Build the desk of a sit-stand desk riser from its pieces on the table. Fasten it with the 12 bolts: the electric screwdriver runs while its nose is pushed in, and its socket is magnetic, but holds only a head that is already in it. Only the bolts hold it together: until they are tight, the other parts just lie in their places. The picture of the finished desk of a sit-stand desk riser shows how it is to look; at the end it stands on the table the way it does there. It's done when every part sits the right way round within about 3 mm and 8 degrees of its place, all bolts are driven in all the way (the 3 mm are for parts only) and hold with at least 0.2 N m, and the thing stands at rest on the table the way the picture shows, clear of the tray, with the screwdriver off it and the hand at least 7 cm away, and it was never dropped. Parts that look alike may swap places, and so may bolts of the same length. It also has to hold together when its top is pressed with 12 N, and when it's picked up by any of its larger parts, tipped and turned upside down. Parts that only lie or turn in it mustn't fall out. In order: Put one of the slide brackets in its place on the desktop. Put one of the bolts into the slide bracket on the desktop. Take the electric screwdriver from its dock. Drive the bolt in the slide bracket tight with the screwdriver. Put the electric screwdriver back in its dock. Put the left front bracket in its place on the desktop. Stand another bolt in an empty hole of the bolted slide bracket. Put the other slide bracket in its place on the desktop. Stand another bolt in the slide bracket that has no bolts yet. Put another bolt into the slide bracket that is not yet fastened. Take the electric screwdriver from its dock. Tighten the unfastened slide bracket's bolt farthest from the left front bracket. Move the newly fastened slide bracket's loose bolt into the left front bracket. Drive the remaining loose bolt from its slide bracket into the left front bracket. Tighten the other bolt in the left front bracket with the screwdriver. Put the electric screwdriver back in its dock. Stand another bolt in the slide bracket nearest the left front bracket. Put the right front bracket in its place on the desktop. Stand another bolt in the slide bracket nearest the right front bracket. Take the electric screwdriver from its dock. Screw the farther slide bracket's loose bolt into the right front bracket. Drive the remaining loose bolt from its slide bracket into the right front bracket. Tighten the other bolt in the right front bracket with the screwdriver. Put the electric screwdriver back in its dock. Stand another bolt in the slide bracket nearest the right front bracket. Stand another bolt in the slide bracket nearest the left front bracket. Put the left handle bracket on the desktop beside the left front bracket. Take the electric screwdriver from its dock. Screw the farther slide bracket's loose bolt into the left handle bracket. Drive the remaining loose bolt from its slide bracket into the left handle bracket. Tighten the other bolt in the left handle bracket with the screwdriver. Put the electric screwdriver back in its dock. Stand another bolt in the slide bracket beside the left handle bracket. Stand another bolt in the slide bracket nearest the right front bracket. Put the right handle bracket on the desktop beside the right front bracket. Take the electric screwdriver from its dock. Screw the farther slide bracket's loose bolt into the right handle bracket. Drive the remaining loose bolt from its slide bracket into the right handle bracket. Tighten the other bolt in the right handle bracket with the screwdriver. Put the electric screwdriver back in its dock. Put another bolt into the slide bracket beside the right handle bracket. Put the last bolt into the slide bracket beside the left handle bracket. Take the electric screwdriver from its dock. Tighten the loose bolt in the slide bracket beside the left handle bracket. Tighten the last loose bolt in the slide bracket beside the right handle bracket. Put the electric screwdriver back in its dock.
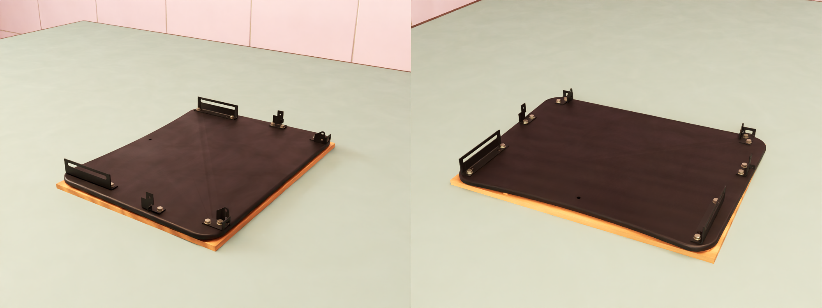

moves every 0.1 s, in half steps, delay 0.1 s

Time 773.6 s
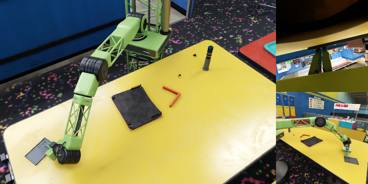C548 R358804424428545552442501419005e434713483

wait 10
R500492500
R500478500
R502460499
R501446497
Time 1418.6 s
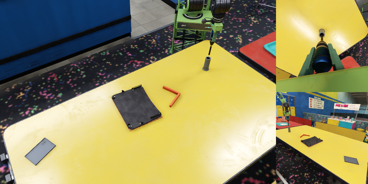C548 R617742581500600500495500600036e613585648

R500476500
R501458502
R499446503
R498446501
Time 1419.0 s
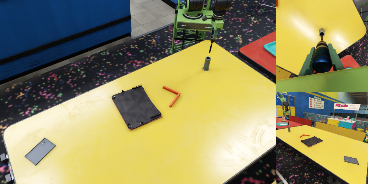C548 R617736582500600500495500600036e612583652

R500456500
R501474497
R500488500
hold
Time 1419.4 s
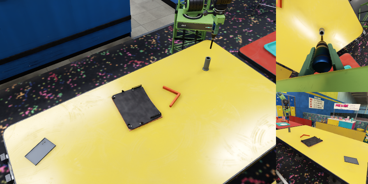C548 R617728582500600500495500600036e612580659

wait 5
B500499499
B506493491
B517483476
B527471461
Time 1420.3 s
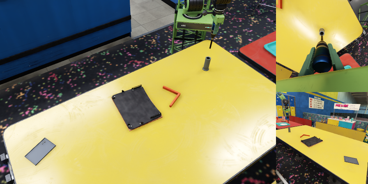C548 R615728581499600500496500600036e610580659

B534465452
B537465450
B534469454
B527478465
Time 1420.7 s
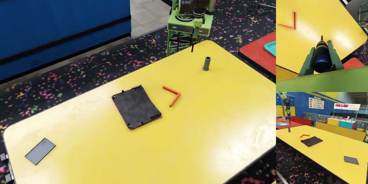C548 R579729571500600500509500600036e584580649

B515490481
hold
hold
hold
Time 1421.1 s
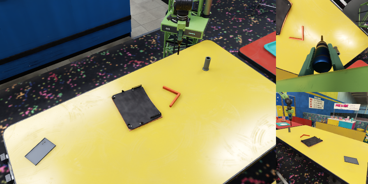C548 R560729567500600500516500599036e571580645

hold
hold
hold
hold
hold
